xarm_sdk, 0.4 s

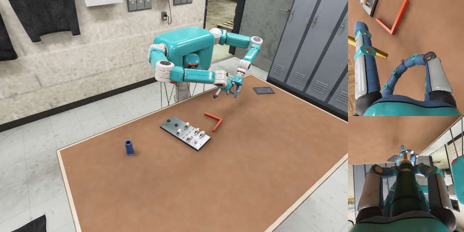R 468 -43 247, -21 73 -65, -70 35 62, 27, tips 0 -22 122, 22 0 122, 0 19 123, -19 0 122. L 430 80 128, 16 -62 -77, -99 -8 -14, 0, tips 0 5 110, 84 0 118, 0 -6 110, -75 0 122. Base. Camera 1071 -954 895, -60 48 -65, 63 78 0
right.set_servo_cartesian([467.7, -43.2, 246.9, 136.1, 25.9, -139.4])
right.set_gripper_position(185)
right.move_thumb(0.0, -21.6, 121.7)
right.move_index(21.7, 0.0, 122.2)
right.move_middle(0.0, 19.3, 122.9)
right.move_ring(-19.5, 0.0, 122.2)
left.set_servo_cartesian([430.1, 79.8, 127.6, -169.6, -38.9, -92.1])
left.set_gripper_position(0)
left.move_thumb(0.0, 5.3, 110.1)
left.move_index(83.6, 0.0, 118.4)
left.move_middle(0.0, -5.9, 110.1)
left.move_ring(-75.0, 0.0, 122.2)
base.move(0.0, 0.0, 0.0)

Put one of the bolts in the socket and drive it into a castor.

right.set_servo_cartesian([467.6, -42.9, 247.4, 135.0, 24.6, -141.3])
right.set_gripper_position(86)
right.move_thumb(1.0, 9.4, 100.7)
right.move_index(-22.2, 0.0, 81.2)
right.move_middle(5.0, -22.8, 86.9)
right.move_ring(19.5, 0.0, 88.2)
left.set_servo_cartesian([433.9, 72.0, 134.5, -169.6, -39.0, -92.1])
left.move_thumb(0.0, 1.1, 106.6)
left.move_index(84.5, 0.0, 118.2)
left.move_middle(0.0, 2.1, 103.2)
left.move_ring(-75.4, 0.0, 121.9)
